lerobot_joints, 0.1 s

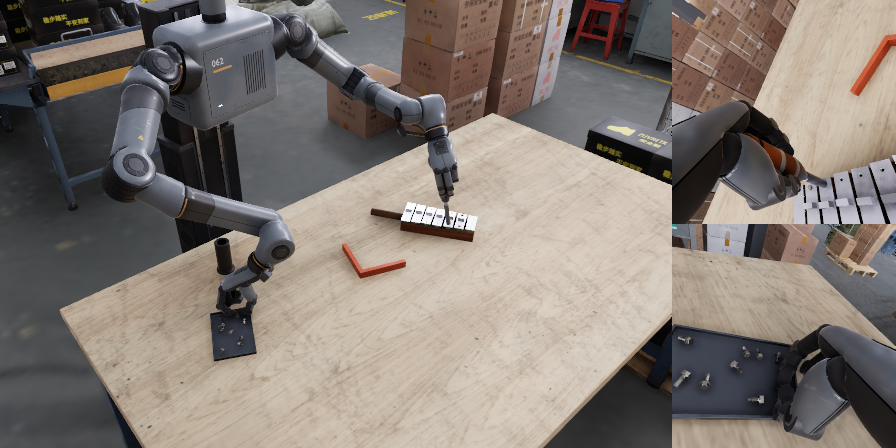R joints 47 57 -85 102 68 -95 -146, 417 -319 2, 16 -18 -97, -85 -52 -4, 0, tips 18 39 107, 24 53 108, 6 45 64, -14 43 56. L joints 14 47 -18 106 50 -58 -21, 607 274 154, 22 13 -97, -70 71 -7, 21, tips 16 -27 123, 25 -65 124, 6 -65 125, -14 -43 56. Torso joints 703. Base. Camera 1245 -892 991, -53 60 -59, 75 66 -1
{"right_j1.pos": 46.6, "right_j2.pos": 57.4, "right_j3.pos": -85.4, "right_j4.pos": 102.3, "right_j5.pos": 67.9, "right_j6.pos": -95.2, "right_j7.pos": -145.6, "right_grip.pos": 0, "right_thumb_x.pos": 17.5, "right_thumb_y.pos": 39.2, "right_thumb_z.pos": 106.8, "right_index_x.pos": 24.5, "right_index_y.pos": 53.0, "right_index_z.pos": 108.4, "right_middle_x.pos": 5.6, "right_middle_y.pos": 44.9, "right_middle_z.pos": 63.6, "right_ring_x.pos": -13.5, "right_ring_y.pos": 42.7, "right_ring_z.pos": 56.4, "left_j1.pos": 14.0, "left_j2.pos": 46.5, "left_j3.pos": -17.8, "left_j4.pos": 106.2, "left_j5.pos": 49.7, "left_j6.pos": -58.0, "left_j7.pos": -20.9, "left_grip.pos": 22, "left_thumb_x.pos": 15.9, "left_thumb_y.pos": -27.0, "left_thumb_z.pos": 123.4, "left_index_x.pos": 25.2, "left_index_y.pos": -64.9, "left_index_z.pos": 123.7, "left_middle_x.pos": 5.6, "left_middle_y.pos": -65.0, "left_middle_z.pos": 124.8, "left_ring_x.pos": -13.5, "left_ring_y.pos": -42.6, "left_ring_z.pos": 56.5, "t1.pos": 703.0, "forward.pos": 0.0, "left.pos": 0.0, "turn_left.pos": 0.0}

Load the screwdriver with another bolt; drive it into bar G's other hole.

{"right_j1.pos": 47.0, "right_j2.pos": 58.6, "right_j3.pos": -84.9, "right_j4.pos": 104.3, "right_j5.pos": 68.0, "right_j6.pos": -95.9, "right_j7.pos": -145.1, "right_grip.pos": 0, "right_thumb_x.pos": 18.1, "right_thumb_y.pos": 42.1, "right_thumb_z.pos": 105.7, "right_index_x.pos": 24.5, "right_index_y.pos": 48.3, "right_index_z.pos": 105.2, "right_middle_x.pos": 5.6, "right_middle_y.pos": 45.0, "right_middle_z.pos": 63.6, "right_ring_x.pos": -13.4, "right_ring_y.pos": 42.6, "right_ring_z.pos": 56.5, "left_j1.pos": 6.7, "left_j2.pos": 45.6, "left_j3.pos": -18.3, "left_j4.pos": 112.5, "left_j5.pos": 38.5, "left_j6.pos": -51.7, "left_j7.pos": -18.9, "left_grip.pos": 7, "left_thumb_x.pos": 19.8, "left_thumb_y.pos": -57.9, "left_thumb_z.pos": 111.5, "left_index_x.pos": 25.2, "left_index_y.pos": -50.0, "left_index_z.pos": 118.7, "left_middle_x.pos": 5.6, "left_middle_y.pos": -48.9, "left_middle_z.pos": 117.7, "left_ring_x.pos": -13.4, "left_ring_y.pos": -42.3, "left_ring_z.pos": 56.8, "t1.pos": 703.1, "forward.pos": -0.1, "left.pos": 0.0, "turn_left.pos": 0.0}
